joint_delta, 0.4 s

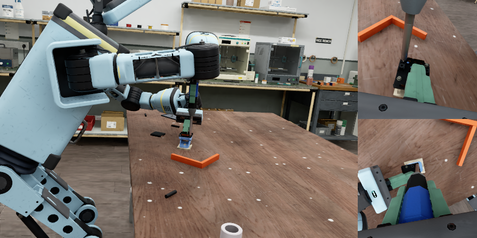R joints 130 19 -85 94 -81 97 -74, 496 -48 207, 0 0 -100, -50 -87 0, 33. L joints 83 18 -53 76 -71 84 -77, 489 -13 64, -44 -76 -48, -86 51 -1, 0. Torso joints 348. Base. Camera 6 -1199 422, 35 91 -23, 94 -34 7

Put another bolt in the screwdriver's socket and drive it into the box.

R496501498501497497500469 L498499494496491500499500
